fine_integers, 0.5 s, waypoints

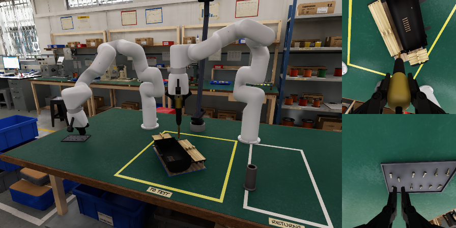R 389 -625 51, -25 -7 -97, 27 -96 0, 8. L 311 -19 260, -1 0 -100, 34 -94 -1, 35. Camera 1280 342 530, -88 -37 -30, -38 92 -2
38921,-62537,5108,30513,4125,-4052,800,31078,-1935,26050,-30900,-5406,105,3471

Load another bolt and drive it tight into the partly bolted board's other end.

38993,-62633,3407,29803,6872,-3844,900,31076,-1937,26158,-30901,-5408,104,0
